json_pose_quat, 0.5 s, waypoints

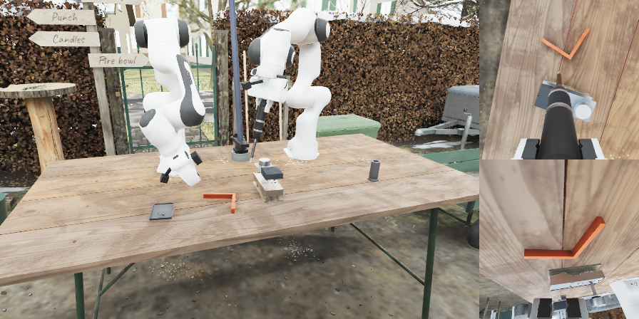R 503 -322 141, -13 53 -84, -99 0 16, 12. L 457 -54 368, 6 -24 -97, -97 -24 0, 33. Camera 1521 -467 575, -90 27 -34, 29 96 0
{"right": {"position": [0.503, -0.322, 0.141], "rotation": [0.142, -0.660, 0.694, 0.249], "gripper": 0.012}, "left": {"position": [0.457, -0.054, 0.368], "rotation": [0.077, 0.782, -0.610, 0.101], "gripper": 0.033}}

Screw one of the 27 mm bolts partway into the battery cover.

{"right": {"position": [0.494, -0.415, 0.073], "rotation": [0.032, -0.501, 0.860, 0.089]}, "left": {"position": [0.448, -0.021, 0.358], "rotation": [0.003, 0.789, -0.615, 0.003], "gripper": 0.000}}
